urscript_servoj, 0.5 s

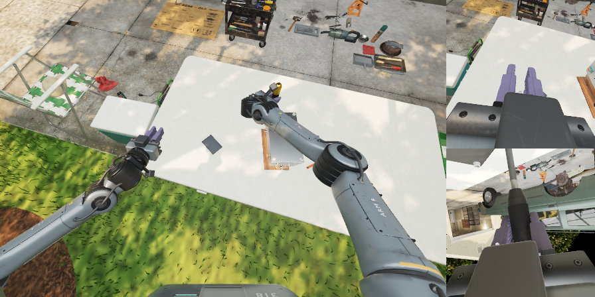R joints 60 14 -82 51 -13 -79 -66, 731 -242 1100, 59 -66 -46, 72 69 -5, 30. L joints 2 63 -37 129 12 -42 54, 506 247 1187, 89 -16 -42, -18 -98 0, 18. Torso joints 651. Base. Head 0 69. Camera 216 0 1758, 36 0 -93, 0 -100 0
servoj([1.0520, 0.2454, -1.4348, 0.8987, -0.2261, -1.3842, -1.1519]) # right
rq_move(173) # right
servoj([0.0411, 1.0950, -0.6543, 2.2542, 0.2080, -0.7389, 0.9439]) # left
rq_move(206) # left
set_torso([0.651])
set_base([0.000, 0.000, 0.0000])
set_head([0.0009, 1.2000])

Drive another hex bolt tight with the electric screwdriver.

servoj([1.0504, 0.2388, -1.4359, 0.8941, -0.2251, -1.3856, -1.1505]) # right
rq_move(254) # right
servoj([0.0411, 1.0953, -0.6541, 2.2543, 0.2067, -0.7390, 0.9458]) # left
set_head([-0.0003, 1.2000])
